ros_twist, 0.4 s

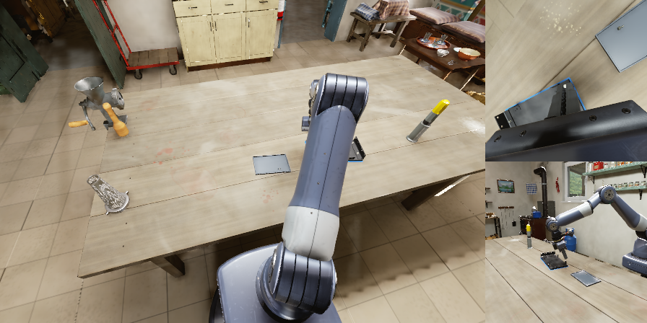R 492 -295 73, -38 4 -93, 43 89 -14, 5. Base. Camera 15 133 689, 60 -16 -78, -25 -97 0

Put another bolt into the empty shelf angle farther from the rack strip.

twist: {linear: {x: -0.015, y: -0.068, z: -0.041}, angular: {x: 0.30, y: 0.01, z: 0.38}}
gripper: {position: 0.000}
cmd_vel: {linear: {x: 0.000, y: 0.000}, angular: {z: 0.000}}
